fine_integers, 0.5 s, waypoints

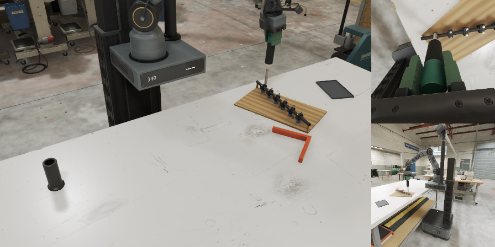R 331 396 237, 2 17 -99, 99 -16 -1, 30. Base. Camera 1267 -544 732, -71 42 -57, 51 86 -1
33091,39591,23744,-22978,-19586,-1898,3047,0,0,0

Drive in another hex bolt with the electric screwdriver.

33077,39602,23344,-22985,-19594,-1883,0,0,0,0
